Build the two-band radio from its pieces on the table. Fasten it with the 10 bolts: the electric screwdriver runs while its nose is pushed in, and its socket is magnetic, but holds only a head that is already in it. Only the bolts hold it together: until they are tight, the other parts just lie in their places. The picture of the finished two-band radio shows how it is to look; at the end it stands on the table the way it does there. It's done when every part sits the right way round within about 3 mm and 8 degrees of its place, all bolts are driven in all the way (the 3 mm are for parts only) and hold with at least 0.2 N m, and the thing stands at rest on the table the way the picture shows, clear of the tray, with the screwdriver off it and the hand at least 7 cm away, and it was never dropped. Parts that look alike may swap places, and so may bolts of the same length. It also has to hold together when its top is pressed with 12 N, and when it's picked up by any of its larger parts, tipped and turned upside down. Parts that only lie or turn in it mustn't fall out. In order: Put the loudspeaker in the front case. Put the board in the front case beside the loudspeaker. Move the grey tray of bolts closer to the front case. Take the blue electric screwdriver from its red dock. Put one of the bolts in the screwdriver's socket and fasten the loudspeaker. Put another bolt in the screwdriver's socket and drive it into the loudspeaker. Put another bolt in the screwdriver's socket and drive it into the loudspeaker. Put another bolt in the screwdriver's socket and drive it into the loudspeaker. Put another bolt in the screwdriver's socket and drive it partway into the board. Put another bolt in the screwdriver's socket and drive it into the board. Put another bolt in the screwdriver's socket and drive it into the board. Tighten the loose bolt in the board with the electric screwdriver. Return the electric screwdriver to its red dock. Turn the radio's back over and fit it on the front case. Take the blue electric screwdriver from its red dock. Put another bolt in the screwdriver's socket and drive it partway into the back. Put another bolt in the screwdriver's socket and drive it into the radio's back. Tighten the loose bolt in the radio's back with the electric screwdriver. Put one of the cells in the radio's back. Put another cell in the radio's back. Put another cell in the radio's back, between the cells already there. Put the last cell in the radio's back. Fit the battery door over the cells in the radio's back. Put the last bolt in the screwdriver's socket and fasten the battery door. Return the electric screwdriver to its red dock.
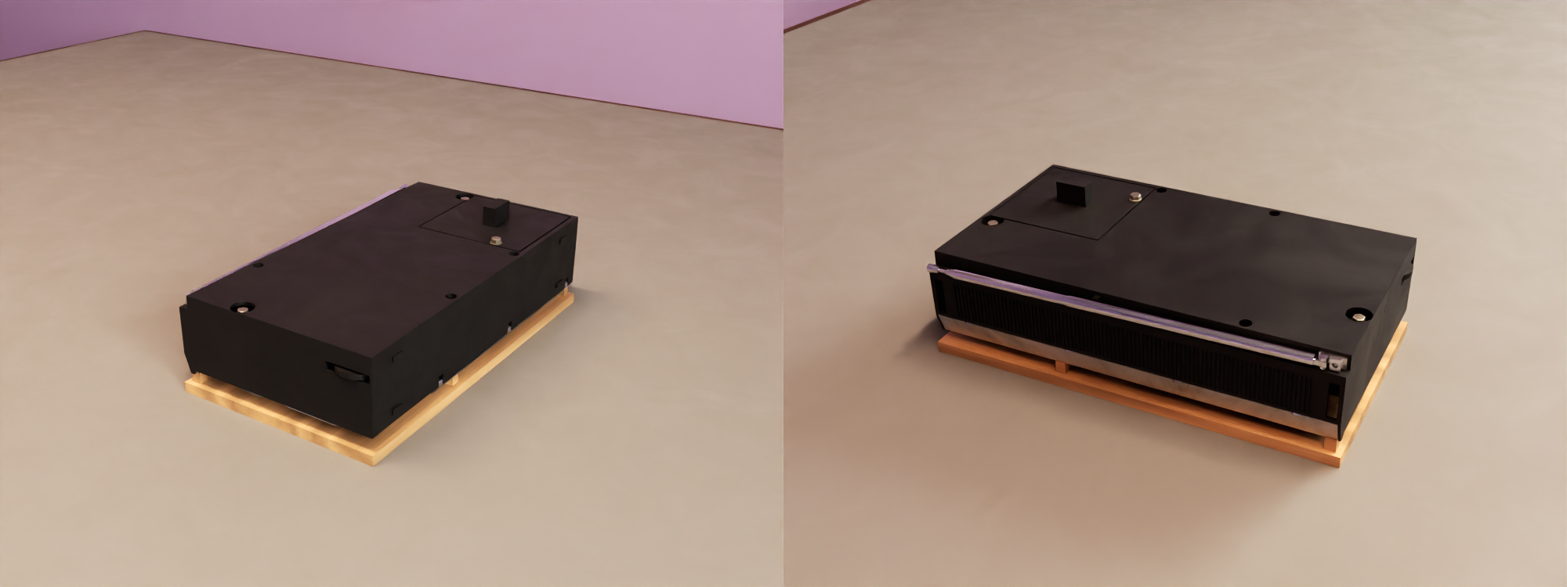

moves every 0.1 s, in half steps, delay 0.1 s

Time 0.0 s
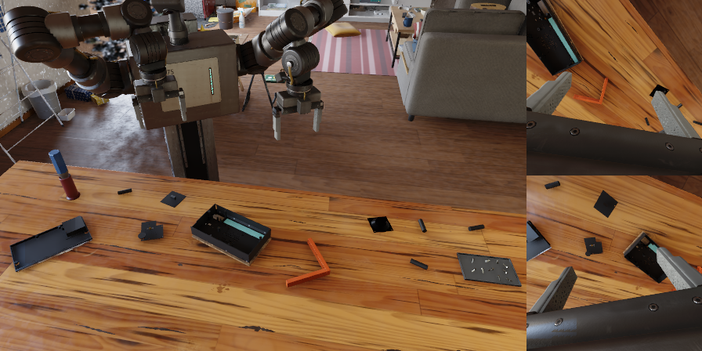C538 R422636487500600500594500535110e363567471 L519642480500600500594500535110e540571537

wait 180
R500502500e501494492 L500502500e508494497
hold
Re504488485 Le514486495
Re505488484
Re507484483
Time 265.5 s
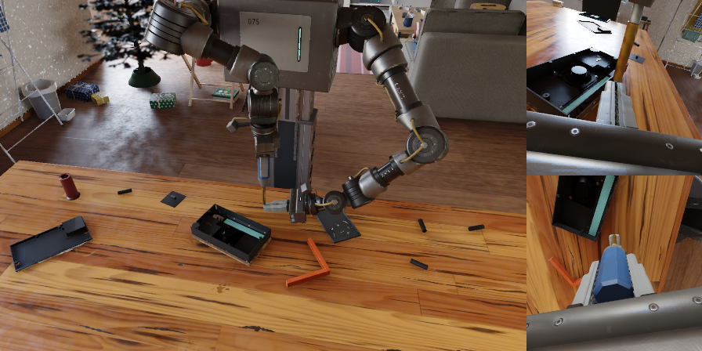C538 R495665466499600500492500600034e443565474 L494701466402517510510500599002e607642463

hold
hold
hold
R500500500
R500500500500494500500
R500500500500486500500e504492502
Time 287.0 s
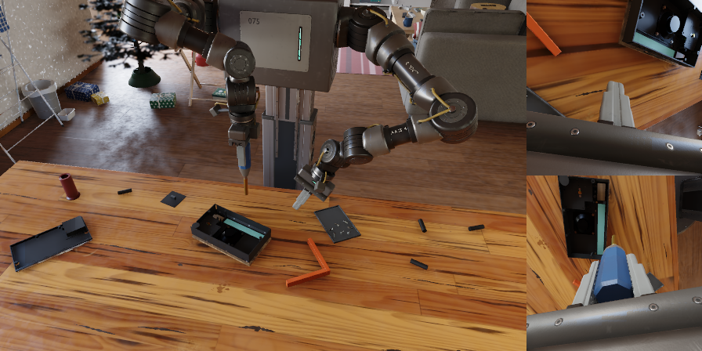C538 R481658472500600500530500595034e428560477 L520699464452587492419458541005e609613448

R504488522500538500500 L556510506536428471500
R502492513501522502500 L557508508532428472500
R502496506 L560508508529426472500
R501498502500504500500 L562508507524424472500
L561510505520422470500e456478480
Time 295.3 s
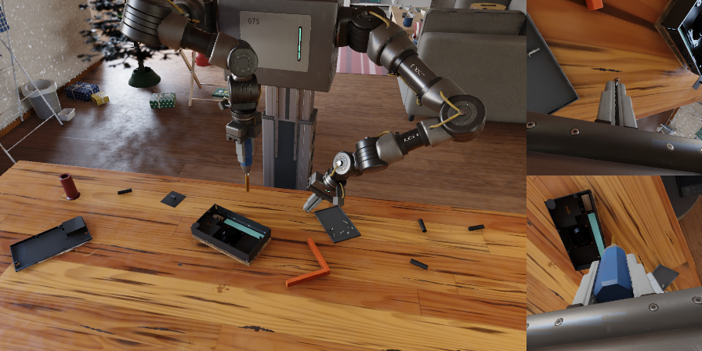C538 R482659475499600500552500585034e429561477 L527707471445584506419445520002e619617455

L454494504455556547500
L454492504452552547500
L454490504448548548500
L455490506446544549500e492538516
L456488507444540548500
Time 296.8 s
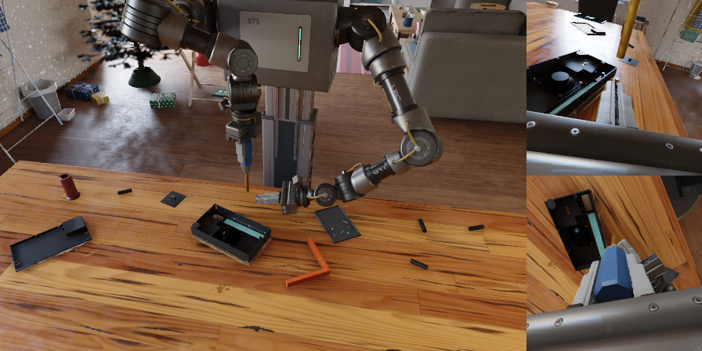C538 R482659475499600500552500585034e429561477 L487699475402516511511501599002e603645464

L468492504
hold
L496498501
hold
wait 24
R500504500
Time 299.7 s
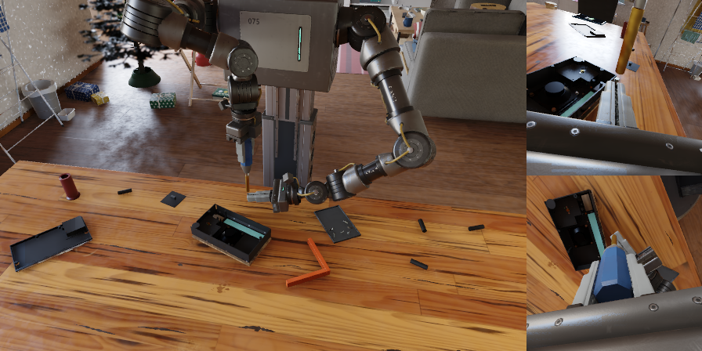C538 R482659475499600500552500585034e429561477 L481698475402516510511500599002e598646463

R500510500
R498512501
R498506501
R498502501
R500498500500498500500
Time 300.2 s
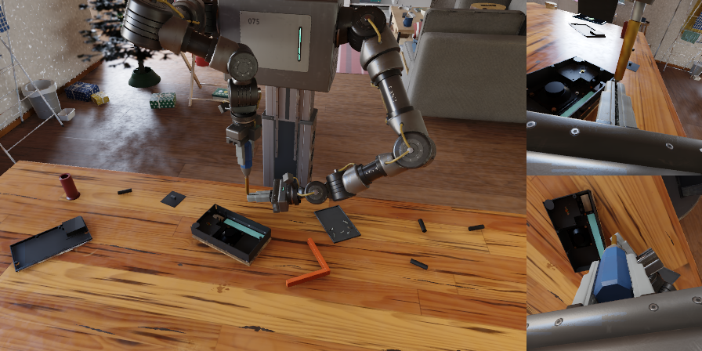C538 R482661475499600500552500585034e429562476 L481698475402516510511500599002e598646463

R502498499500490500500
R503498498500482500500
R502500499500476500500
R501500502500476500500
R500500503500474500500e501494502
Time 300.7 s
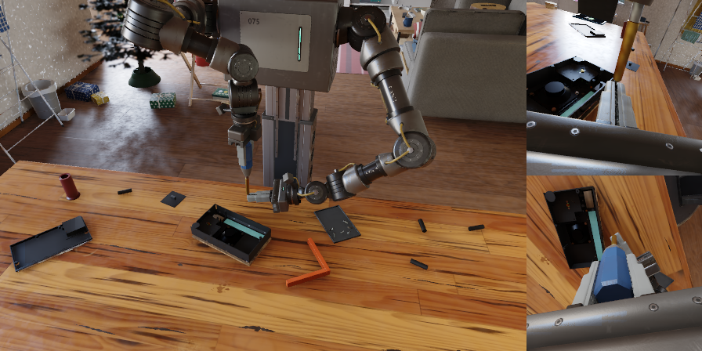C538 R482662475499600500541500591034e429563476 L481698475402517510511500599002e598646463

R498500504500474500500
R498500501500474500500
R499500498500476500500
R499500498500476500500
R500500500500476500500
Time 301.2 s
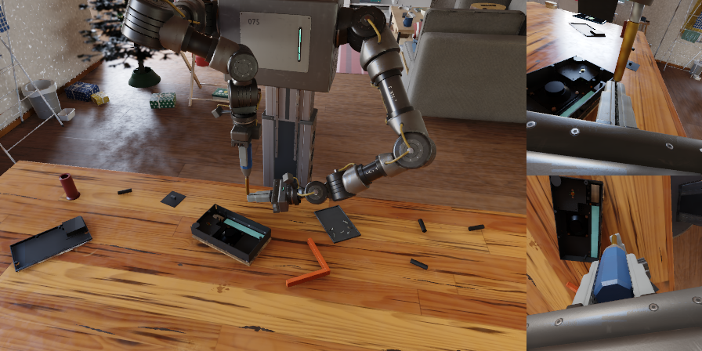C538 R482662475500600500520500598034e429562476 L481698475402517510511500599002e599646463

R501500502500476500500
R501500502500476500500
R500500500500474500500e506492501
R500500500500474500500
R500498500500476500500
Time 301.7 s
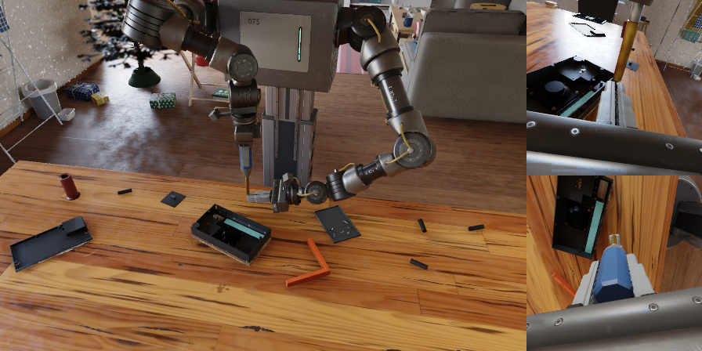C538 R482662475500600500496500600034e430560476 L481698475402517510511500599002e598646463

R500498500500480500500
R500498500500488500500
hold
hold
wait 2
R500498500500496500500
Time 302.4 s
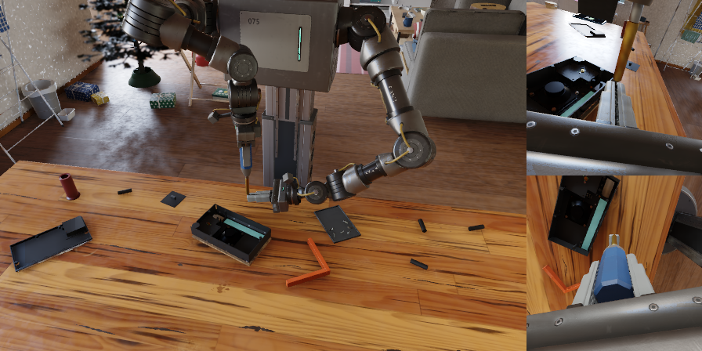C538 R482662475499600501487499599034e430560476 L481698475402517510511500599002e598646463

R501500502500486500500
R501500502500478500500
R500500503499474498500
R498498501499474498500
R500498500500476500500
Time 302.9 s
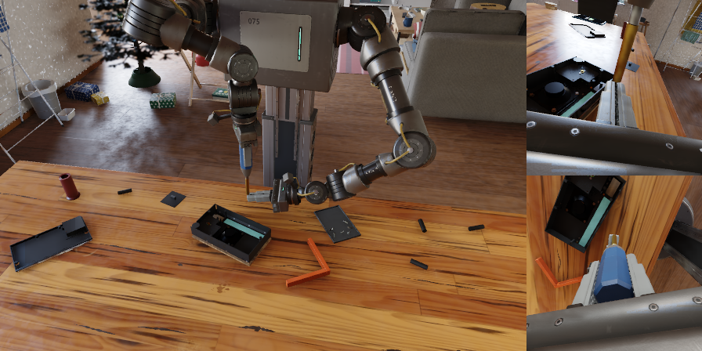C538 R482662475500600500472500596034e430560476 L481698475402516511511500599002e598646463

R500498500500476500500
R502498499500474500500
R502498499500474500500
R501498502500476500500
R500498503499476498500e504490502
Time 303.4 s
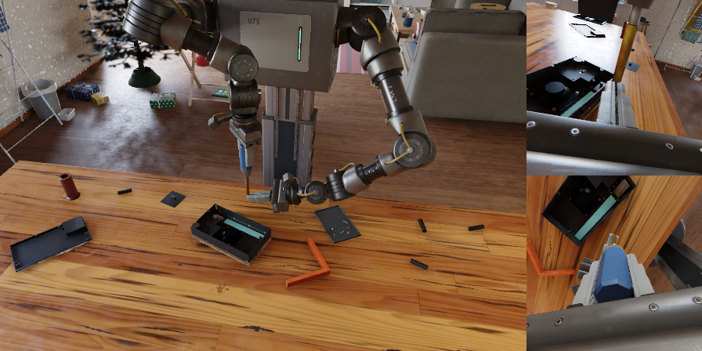C538 R482662475499600500452499588034e431560476 L481698475402516510511500599001e599646463

R498498501499474498500
R498496501500476500500
R500496500500478500500
R500496500500482500500
hold
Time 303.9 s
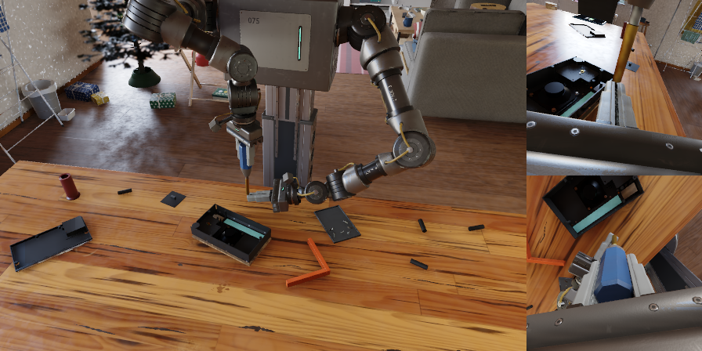C538 R482662475500600500435500576034e431558477 L481698475402516510511500599002e598646463

hold
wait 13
L501500502500500500515
L501500502500500500508
hold
hold
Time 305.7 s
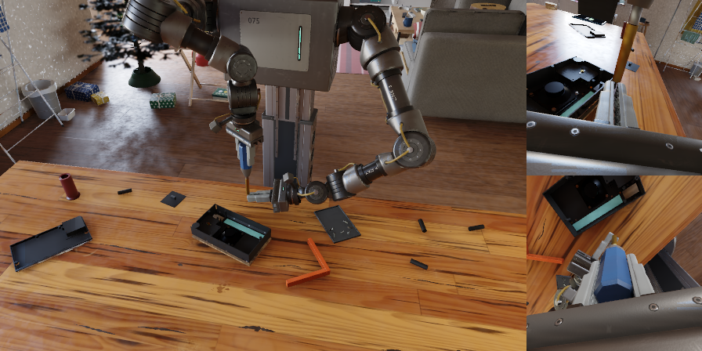C538 R482662475500600500433500575034e431558477 L481698475402516510511500599009e598646463

hold
L509498499
L523496498
L547492493
R499498498 L557490486500500497500
R494498492 L539494465500492483500
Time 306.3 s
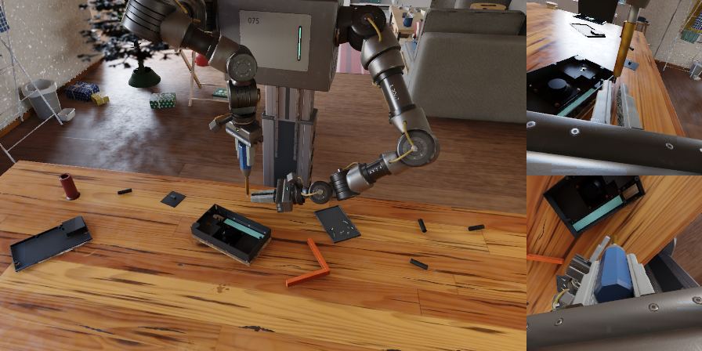C538 R481662475500600500433500575034e431558477 L488697474402517510510500599009e605642464

R483498480 L504502445501486467496
R466498463 L472508434501478454500e471456450
R450500448 L455512434504476450500
R440498435 L453510442501476454497
R437498427 L462506448501478460500
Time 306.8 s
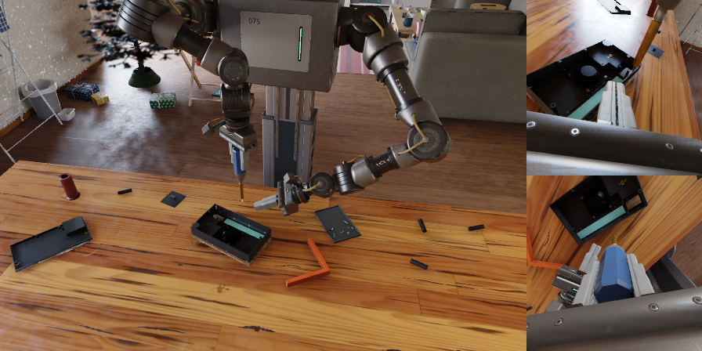C538 R476662468500600500433500575034e426559478 L486698462409542498497498600001e602634455

R436502425498500501500e467502509 L476504460500484470500
R438510429 L487500475499490481500
R450534442 L495500489
R466556460
R485570483
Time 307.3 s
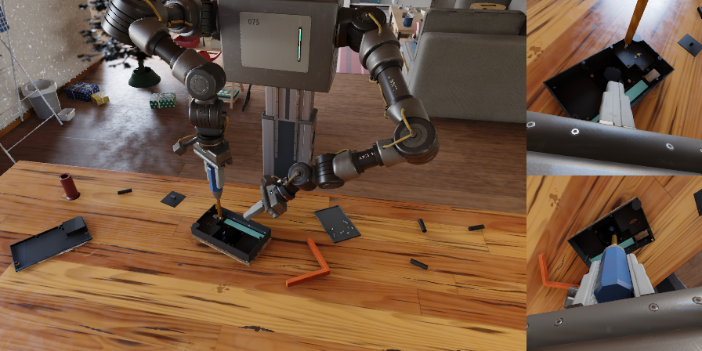C538 R460667450500600500433500575034e417564479 L480699453422561488485500599000e591629449

R495566496
R501552504e509536491
R501532504
R501512502
hold
